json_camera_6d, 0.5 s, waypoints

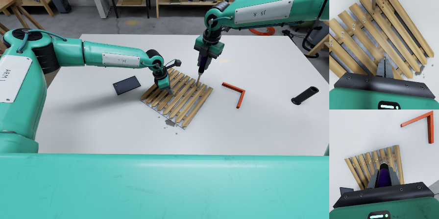R 186 -216 628, 1 52 86, 76 55 -34, 29. L 33 -96 703, 38 54 75, 6 80 -60, 2. Base. Camera 602, 0 -52 -86
{"right": {"position": [0.186, -0.216, 0.628], "rotation": [0.650, -0.653, 0.389, 0.760, 0.554, -0.340], "gripper": 0.029}, "left": {"position": [0.033, -0.096, 0.703], "rotation": [0.924, -0.269, -0.273, 0.056, 0.800, -0.597], "gripper": 0.002}, "base": [0.000, 0.000, 0.000]}

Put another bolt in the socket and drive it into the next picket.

{"right": {"position": [0.185, -0.216, 0.627], "rotation": [0.650, -0.653, 0.390, 0.760, 0.554, -0.340], "gripper": 0.000}, "left": {"position": [0.105, -0.066, 0.687], "rotation": [0.704, -0.258, -0.662, -0.176, 0.839, -0.514], "gripper": 0.000}, "base": [0.000, 0.000, 0.000]}
